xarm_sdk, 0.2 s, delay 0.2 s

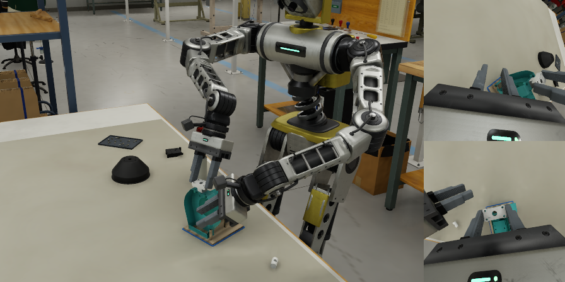R 555 92 162, 41 9 -91, 5 -100 -7, 47. L 622 172 119, 36 -68 -64, -62 -69 39, 30. Base. Camera 1278 920 724, -62 -68 -38, -74 67 1
right.set_servo_cartesian([555.4, 91.6, 161.7, -175.6, -24.6, 1.3])
right.set_gripper_position(366)
left.set_servo_cartesian([622.4, 172.3, 119.4, 149.0, -41.5, -20.2])
left.set_gripper_position(234)
base.move(0.0, 0.0, 0.0)

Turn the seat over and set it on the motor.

right.set_servo_cartesian([556.9, 91.2, 161.0, -177.7, -26.8, 1.9])
right.set_gripper_position(290)
left.set_servo_cartesian([622.7, 172.2, 119.2, 149.0, -41.5, -20.2])
base.move(-0.2, 0.0, 0.0)
